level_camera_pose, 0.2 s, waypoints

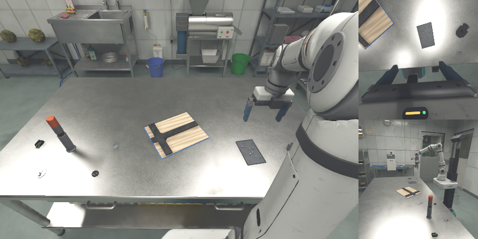R 305 430 466, 0 100 0, 100 0 -1, 110. Base. Head 0 43. Camera 731, 0 69 73, 100 0 0
R576607367500600500600500499110 B500500500 E500500

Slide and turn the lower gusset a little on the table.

R574608368500600500600500497110
